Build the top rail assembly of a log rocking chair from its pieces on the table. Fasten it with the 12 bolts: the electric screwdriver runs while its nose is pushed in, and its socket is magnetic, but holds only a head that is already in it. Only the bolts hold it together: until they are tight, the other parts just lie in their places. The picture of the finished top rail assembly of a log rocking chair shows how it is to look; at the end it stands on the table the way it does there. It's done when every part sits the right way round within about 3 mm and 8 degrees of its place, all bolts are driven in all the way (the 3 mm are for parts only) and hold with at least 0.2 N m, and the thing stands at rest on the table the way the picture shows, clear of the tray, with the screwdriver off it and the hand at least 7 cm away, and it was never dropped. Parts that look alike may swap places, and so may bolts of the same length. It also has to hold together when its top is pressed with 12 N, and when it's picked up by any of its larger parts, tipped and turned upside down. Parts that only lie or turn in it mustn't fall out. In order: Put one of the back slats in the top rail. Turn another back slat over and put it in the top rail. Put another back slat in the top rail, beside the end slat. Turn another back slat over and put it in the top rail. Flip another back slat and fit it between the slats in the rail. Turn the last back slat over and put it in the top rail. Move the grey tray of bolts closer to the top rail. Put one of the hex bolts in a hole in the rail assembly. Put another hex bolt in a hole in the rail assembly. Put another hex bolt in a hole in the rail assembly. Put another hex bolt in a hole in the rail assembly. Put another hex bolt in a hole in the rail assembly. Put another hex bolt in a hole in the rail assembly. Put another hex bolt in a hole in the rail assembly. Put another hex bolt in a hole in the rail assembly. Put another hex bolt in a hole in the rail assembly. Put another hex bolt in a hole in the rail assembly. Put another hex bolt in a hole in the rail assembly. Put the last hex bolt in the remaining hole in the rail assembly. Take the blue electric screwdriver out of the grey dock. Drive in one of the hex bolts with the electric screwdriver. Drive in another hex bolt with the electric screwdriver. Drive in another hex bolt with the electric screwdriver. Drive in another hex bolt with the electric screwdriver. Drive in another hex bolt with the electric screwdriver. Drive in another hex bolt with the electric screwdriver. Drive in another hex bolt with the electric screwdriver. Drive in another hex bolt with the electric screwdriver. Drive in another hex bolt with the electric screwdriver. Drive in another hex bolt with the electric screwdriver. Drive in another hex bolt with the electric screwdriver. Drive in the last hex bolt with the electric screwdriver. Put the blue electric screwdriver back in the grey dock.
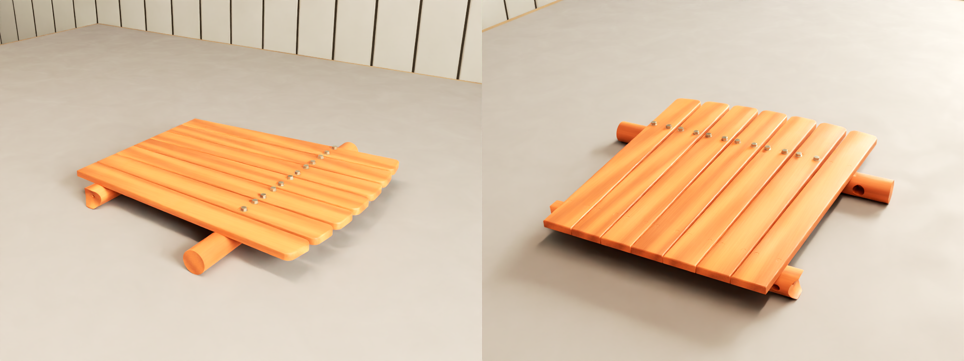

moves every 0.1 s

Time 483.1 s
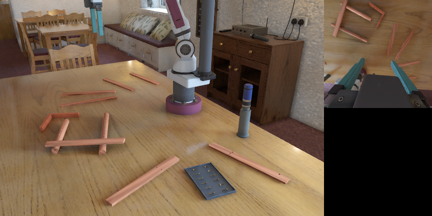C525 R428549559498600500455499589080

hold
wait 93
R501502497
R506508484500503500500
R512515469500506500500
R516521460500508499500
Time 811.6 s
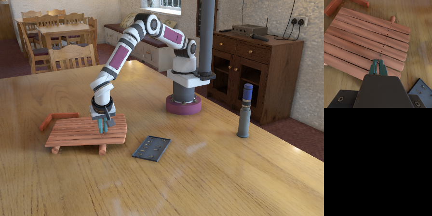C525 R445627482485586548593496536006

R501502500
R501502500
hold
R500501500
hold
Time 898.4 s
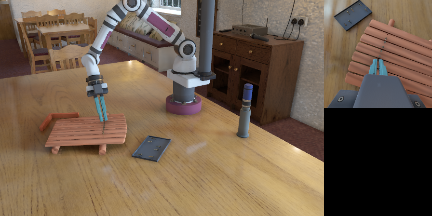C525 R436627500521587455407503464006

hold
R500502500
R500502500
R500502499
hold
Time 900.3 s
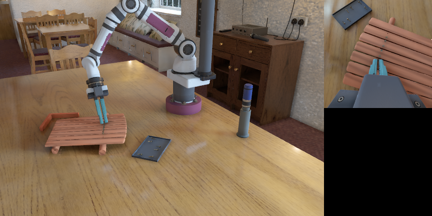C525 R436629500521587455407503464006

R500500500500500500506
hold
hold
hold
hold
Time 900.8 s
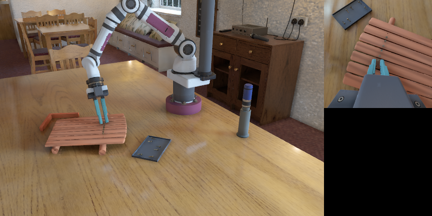C525 R436629500521587455407503464012

hold
hold
hold
hold
hold
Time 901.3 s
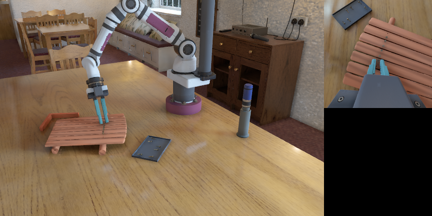C525 R436629500521587455407503464012

hold
hold
hold
hold
hold
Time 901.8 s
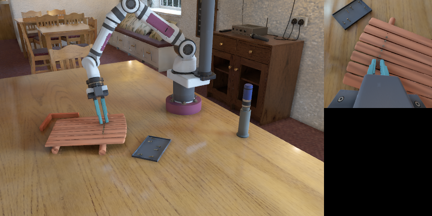C525 R436629500521587455407503464012

hold
hold
hold
hold
R500493500
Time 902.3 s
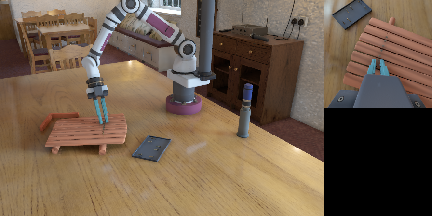C525 R437629500521587455407503464012

R500483500500500500503
R507480497503497504503
R516484493507494509503
R526492488513490514503
R533500485517487518495
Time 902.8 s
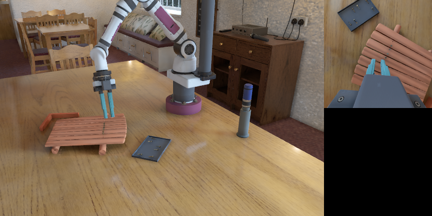C525 R445621496510595469412494454016

R532504485517486519500
R527504487516487518500
R522503489514489515500
R519503490512490513500
R517504491511490513500
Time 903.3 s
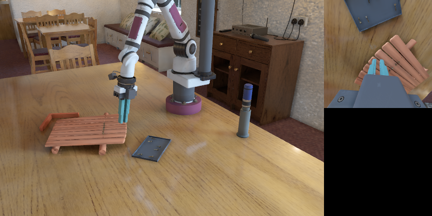C525 R460623488484599495428485432010

R517504491512490513500
R519503490513489515500
R522501488515488518500
R524501486517487520500
R526501485517486521500
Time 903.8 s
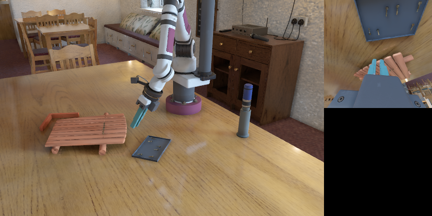C525 R473625480452586514450486414010

R529503483517485520500
R530505481517486519500
R527508484514488516500
R521510488510491511500
R512513493506495506500
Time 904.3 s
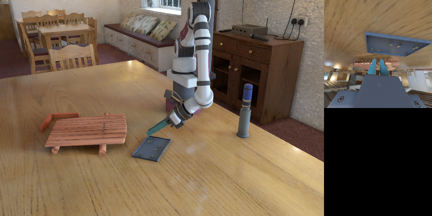C525 R488630472425563520473497404010

R504516497
R500513499
hold
hold
hold
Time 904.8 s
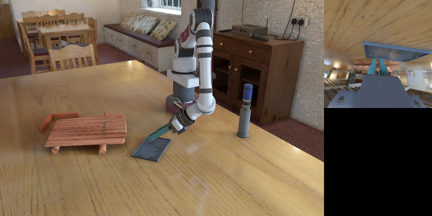C525 R489634472425563520473498404010

hold
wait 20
R500501500
R500503500
R500505500
R500505500
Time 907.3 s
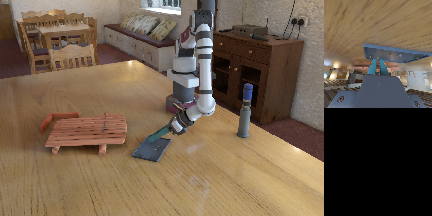C525 R488636472425563520473498404010

R500505500
R500504500
R500503500
R500503500
hold
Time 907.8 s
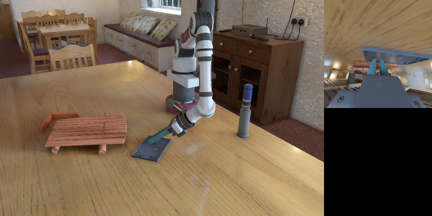C525 R489637472425563520473498404010

R500500500
hold
hold
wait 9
R500501500500500501490
hold
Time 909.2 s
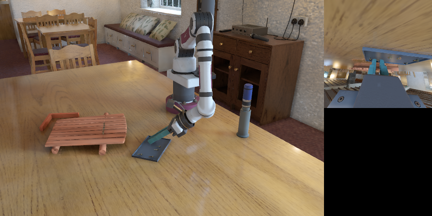C525 R489637472424562520473498404007

hold
hold
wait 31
R500500500500500499500
R500490501499501498500
R498479503498502498500
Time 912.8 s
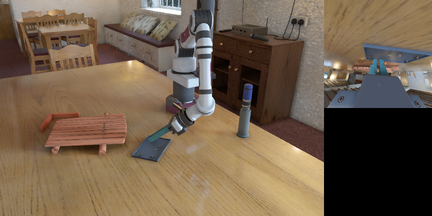C525 R488634472426564519473497404006

R488476508494505493500
R477480515489509487500
R472487520485513483500
R471494521484514481500
R472497519484514481500
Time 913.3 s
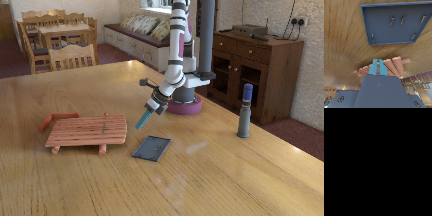C525 R474625481451586514452486413006

R474497517485513482500
R477497515485513483500
R478497514486512483500
R480496512487511485500
R482496510489510488500
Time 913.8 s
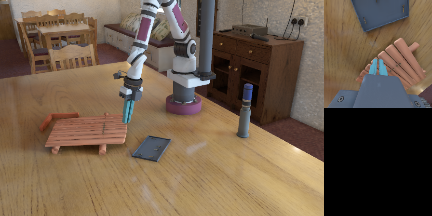C525 R461623490481598497430484431006

R484497509490509489500
R484497508490508488500
R482496510489509487500
R479495511487510486500
R474494513485512484500
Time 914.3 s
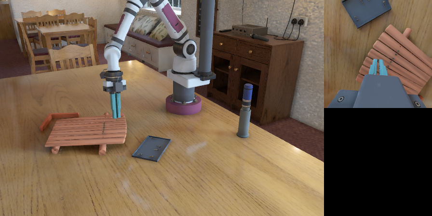C525 R450621496504597477415491448006

R470494515485512483500
R471496515486511485500
R475499514489509488500
R483505510493506492500
R491512505496503495500
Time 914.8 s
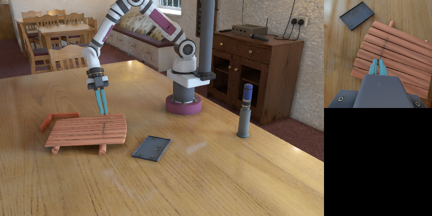C525 R436621504520587456407503463006

R497515503
R500514502
R500509501
hold
hold
hold
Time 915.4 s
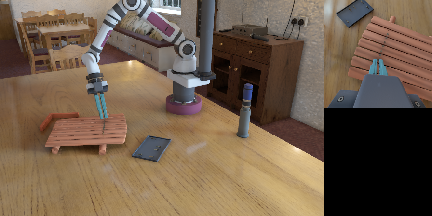C525 R436626505521587455407503463006

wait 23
R500501500
R500503500
R500504500
R500504500
R500503500
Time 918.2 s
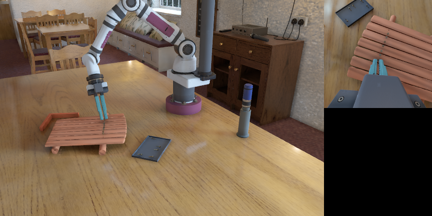C525 R436627505521587455407503463006

R500502499
R500502500
R500502500
hold
hold
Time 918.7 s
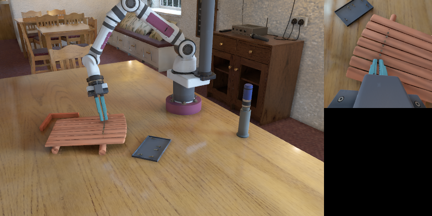C525 R436628505521587455407503463006

hold
hold
hold
hold
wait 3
R500501500
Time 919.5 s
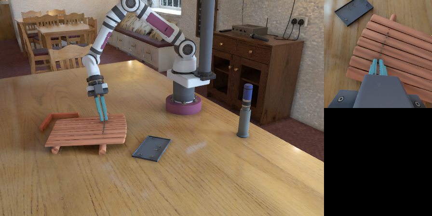C525 R436628505521587455407503463006

hold
R500501500
R500501500
hold
R500500500500500500514
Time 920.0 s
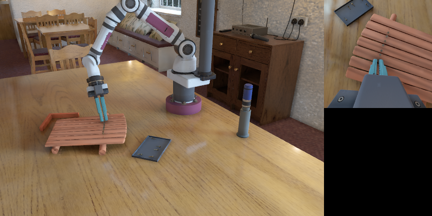C525 R436629505521587455407503463006

R500500500500500500506
hold
hold
hold
hold
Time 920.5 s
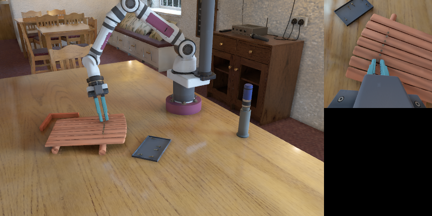C525 R436629505521587455407503463012

hold
hold
hold
hold
hold
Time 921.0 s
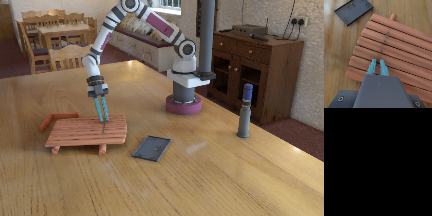C525 R436629505521587455407503463012

hold
hold
hold
hold
hold
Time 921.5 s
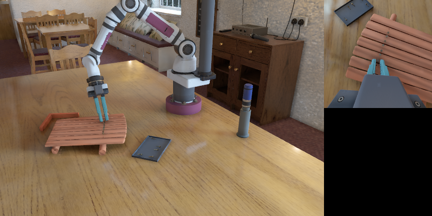C525 R436629505521587455407503463012

hold
hold
hold
hold
hold
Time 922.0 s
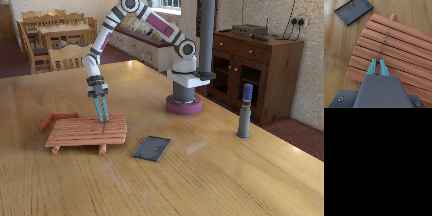C525 R436629505521587455407503463012

hold
hold
hold
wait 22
R500499500
R500491501
